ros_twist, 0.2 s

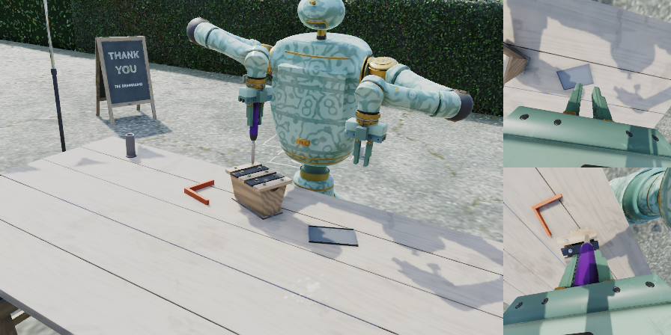R 387 -85 279, 0 0 -100, -93 37 0, 28. L 418 311 238, 0 0 -100, 1 100 0, 20. Base. Camera 1628 649 692, -80 -47 -38, -52 85 4

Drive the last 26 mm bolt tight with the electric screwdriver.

right_twist: {linear: {x: 0.003, y: 0.001, z: -0.007}, angular: {x: 0.00, y: 0.00, z: 0.00}}
right_gripper: {position: 0.000}
left_twist: {linear: {x: 0.000, y: 0.000, z: 0.000}, angular: {x: 0.00, y: 0.00, z: 0.00}}
left_gripper: {position: 0.020}
cmd_vel: {linear: {x: 0.000, y: 0.000}, angular: {z: 0.00}}
